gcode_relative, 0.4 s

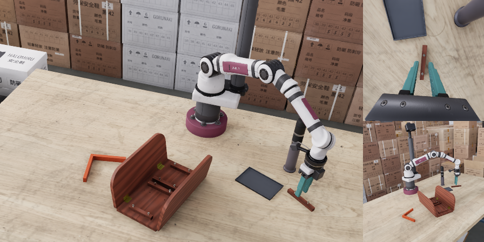R 317 405 44, -6 -7 -100, -79 62 0, 26. Camera 1606 226 1195, -79 -16 -59, -25 97 7

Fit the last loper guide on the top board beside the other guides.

G91 G1 X3.3 Y3.6 Z-21.4
